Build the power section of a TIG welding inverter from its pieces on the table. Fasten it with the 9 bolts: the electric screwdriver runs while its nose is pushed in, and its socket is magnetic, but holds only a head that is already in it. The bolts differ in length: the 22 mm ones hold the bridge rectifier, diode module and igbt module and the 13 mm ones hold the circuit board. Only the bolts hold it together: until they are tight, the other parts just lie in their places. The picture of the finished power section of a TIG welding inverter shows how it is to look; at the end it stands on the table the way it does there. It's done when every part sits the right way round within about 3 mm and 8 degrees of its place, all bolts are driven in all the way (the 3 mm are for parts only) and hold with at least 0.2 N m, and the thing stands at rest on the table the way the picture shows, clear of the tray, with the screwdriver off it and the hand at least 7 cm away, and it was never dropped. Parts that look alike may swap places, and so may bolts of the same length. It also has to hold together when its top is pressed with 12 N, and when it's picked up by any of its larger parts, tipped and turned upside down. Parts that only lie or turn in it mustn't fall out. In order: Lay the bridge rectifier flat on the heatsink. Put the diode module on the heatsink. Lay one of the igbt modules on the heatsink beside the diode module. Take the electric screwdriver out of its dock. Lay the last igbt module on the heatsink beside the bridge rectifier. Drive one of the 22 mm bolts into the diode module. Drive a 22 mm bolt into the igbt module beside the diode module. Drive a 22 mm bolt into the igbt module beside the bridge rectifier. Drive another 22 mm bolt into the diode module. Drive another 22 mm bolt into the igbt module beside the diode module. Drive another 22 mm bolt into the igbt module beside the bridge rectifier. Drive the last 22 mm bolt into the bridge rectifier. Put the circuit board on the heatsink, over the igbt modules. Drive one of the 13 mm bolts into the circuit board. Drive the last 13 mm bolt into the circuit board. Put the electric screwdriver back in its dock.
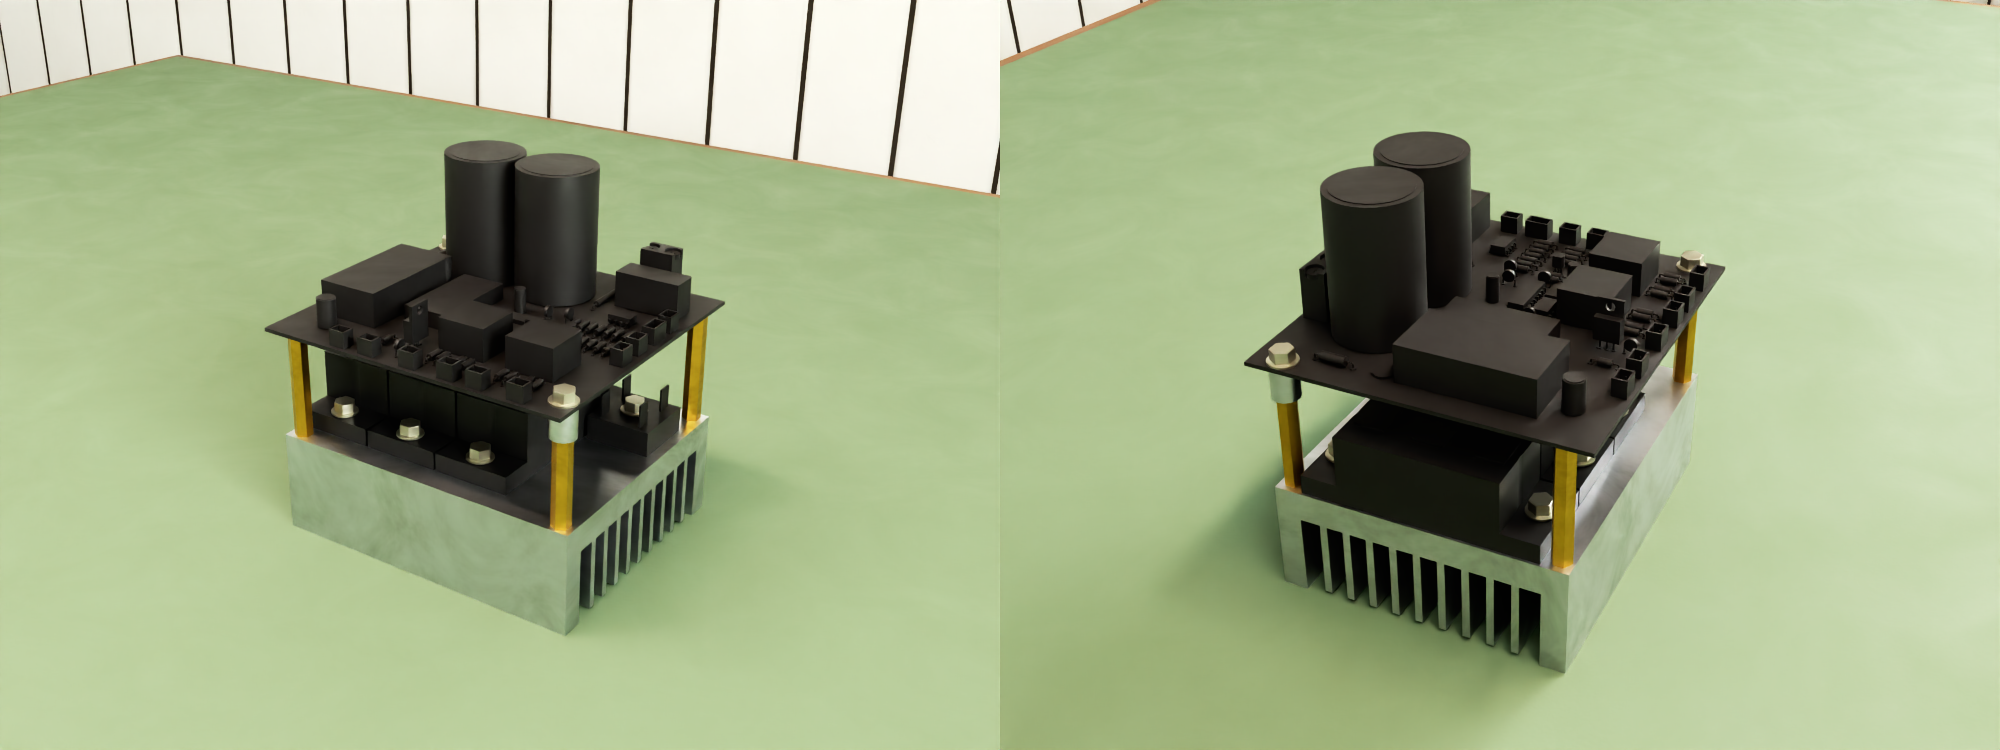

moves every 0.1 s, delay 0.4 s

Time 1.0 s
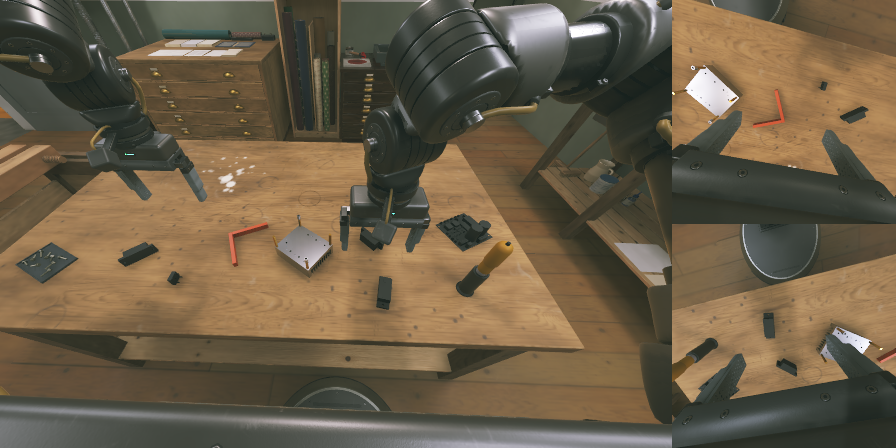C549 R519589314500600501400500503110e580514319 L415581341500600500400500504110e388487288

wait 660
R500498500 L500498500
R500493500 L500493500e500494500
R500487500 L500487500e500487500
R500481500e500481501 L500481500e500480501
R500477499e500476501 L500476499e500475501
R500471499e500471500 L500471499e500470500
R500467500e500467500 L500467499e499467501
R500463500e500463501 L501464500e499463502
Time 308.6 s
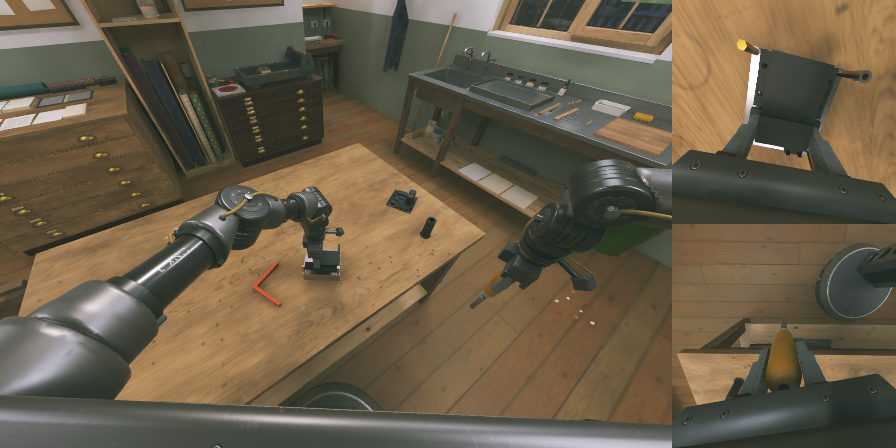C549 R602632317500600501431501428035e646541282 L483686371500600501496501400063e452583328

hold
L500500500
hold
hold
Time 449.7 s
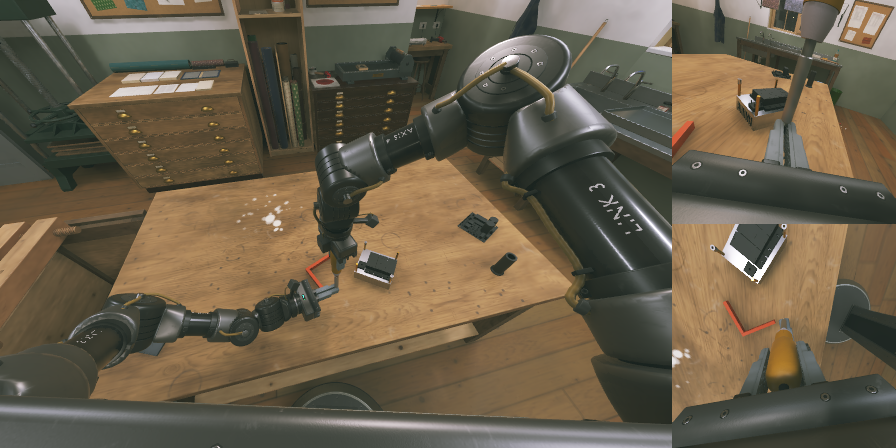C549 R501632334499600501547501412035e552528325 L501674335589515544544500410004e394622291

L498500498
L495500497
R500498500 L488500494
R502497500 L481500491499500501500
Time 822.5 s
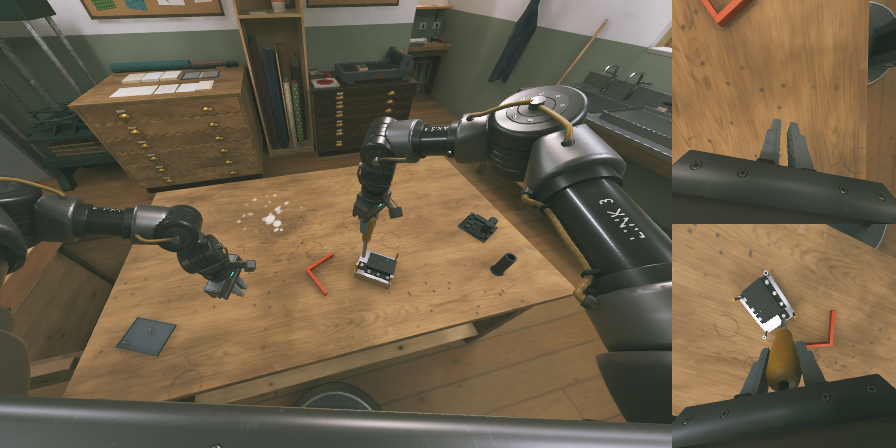C549 R525635365499600501430500428034e570541328 L427664327508600503481505402011e372561310

hold
hold
hold
hold
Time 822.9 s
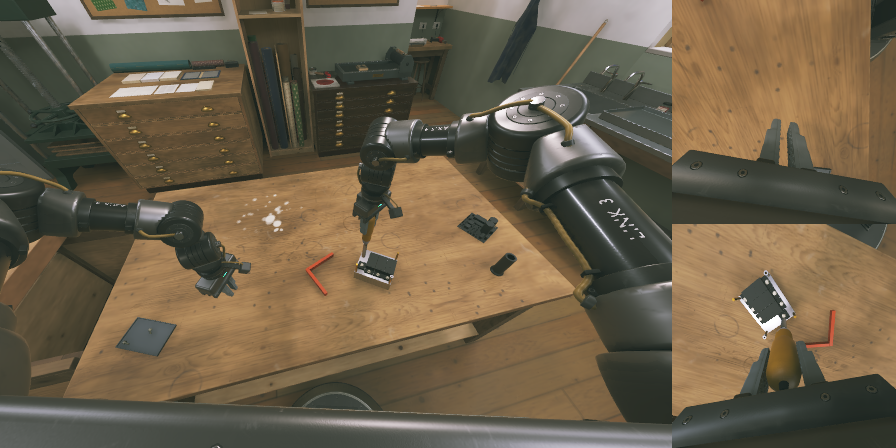C549 R525635365499600501430500428034e570541329 L421664328501600500474501403011e373559312

B500500499
R502499499 L501500500 B500500495
R506499498500501500500 L505500503500501500500 B500500487
R513499497500503500500 L510500506500502500500 B500500479
R519499497500504500500 L514499509500503500500 B500500471
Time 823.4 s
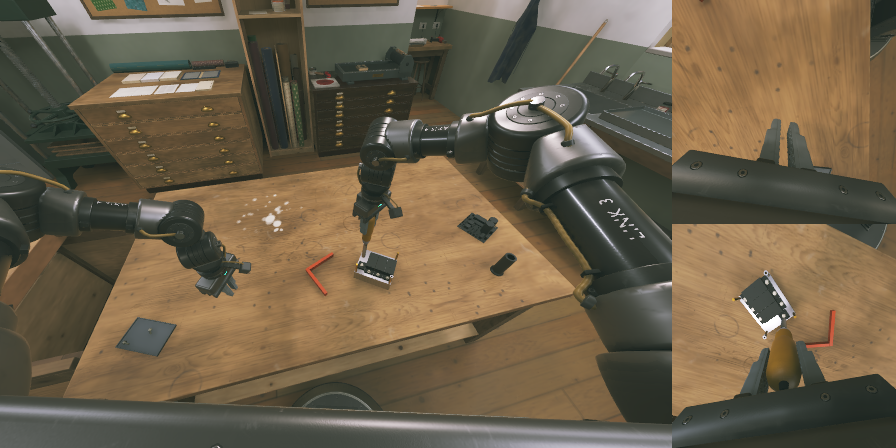C549 R525635365499600501430500428034e570541329 L421664328500600500473500404011e374559312

R522499496500504500500 L516499510500504500500 B500500464
R521499495500503500500 L516499510500504500500 B500500456
R519499495500503500500 L516500508500504500500 B500500449
R518498495500503500500 L514500507500503501500 B500500444
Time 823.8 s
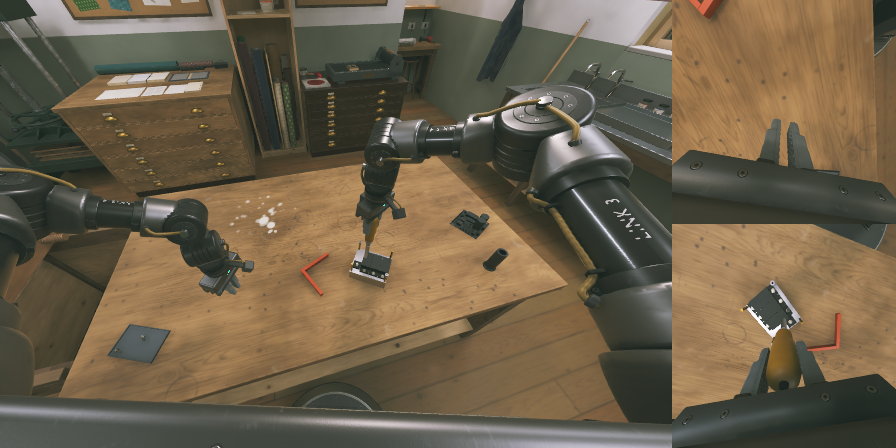C549 R528635364499600501429500430034e572541329 L424665329501600500472500404011e375559312

R516498495500504500500 L513500507500503501500 B500500438
R516499495500503500500e515496497 L512499507500503500500 B500500433
R515499495500503500500 L512499506500503500500 B500500428
R514499495500503500500 L512499506501503500500 B500500423
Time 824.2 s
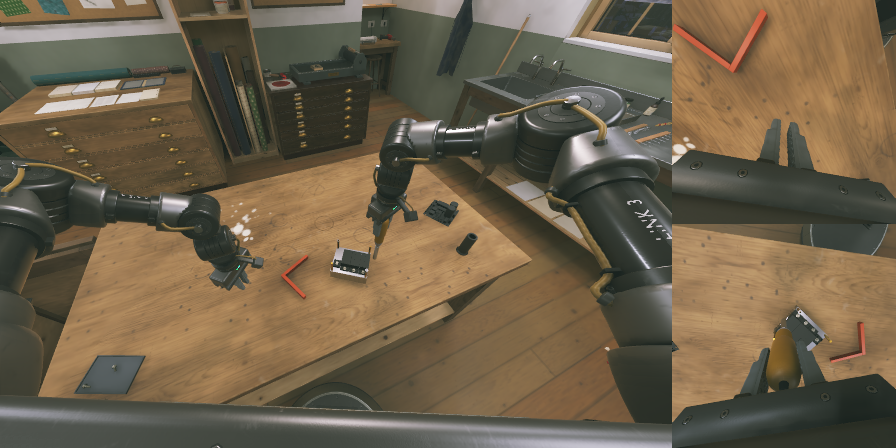C549 R536635362499600501425500433034e578541329 L429664333501600500467500406011e379559314

R512499495 L511500504501503500500 B500500420
R510499496500502500500 L508499504 B500500420
R506498497 L505499502500501500500 B500500417
R504498497500501500500 L504499501500501500500 B500500415
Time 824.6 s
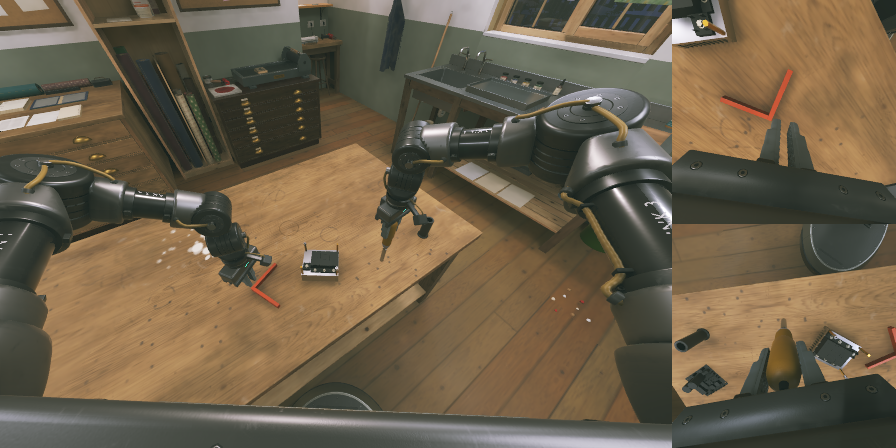C549 R542636361500600501423500437034e583541329 L434666336500600500463500407011e383560317

R503498498 L503499501 B500500417
B500500417
B500500418
R498499500 L498500498 B500500422
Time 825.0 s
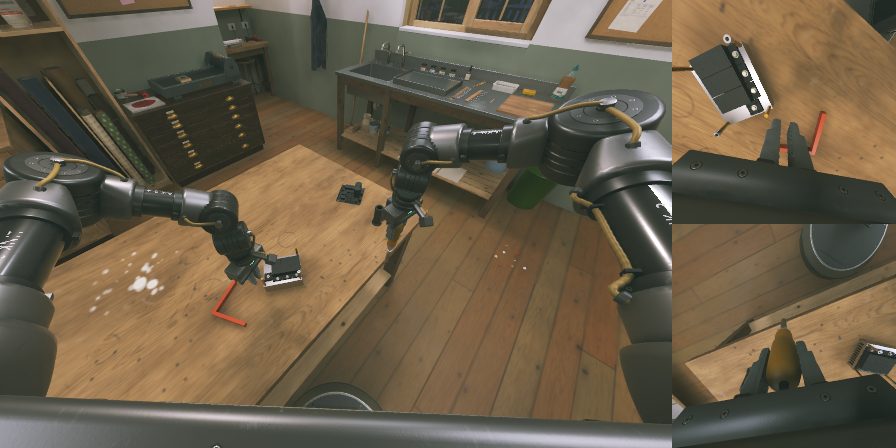C549 R545636360500600501421500439034e586541328 L437665337500600500461500408011e386561319

R495498500 L496500497500499500500 B500500423
R493498501500499500500 L494500496 B500500427
R492498501500498500500 L493499496500498500500 B500500432
R491499502500498500500 L491499495500498500500 B500500439
